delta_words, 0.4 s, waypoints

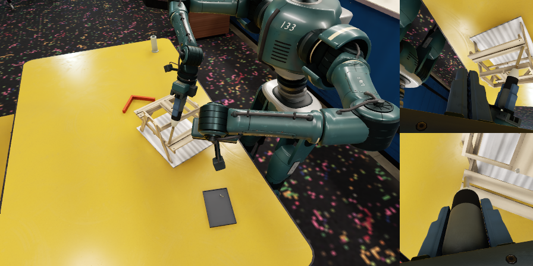R -81 633 758, -27 94 -23, 36 31 88, 36. L 46 535 525, 9 81 57, -99 0 15, 2. Base. Camera 885, 0 70 71, 100 0 0

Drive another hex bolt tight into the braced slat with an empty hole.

R right 7 up 3 away 7 tipnear 2 tipleft 2 close 36 L right 0 tipaway 0 close 2 B500500500
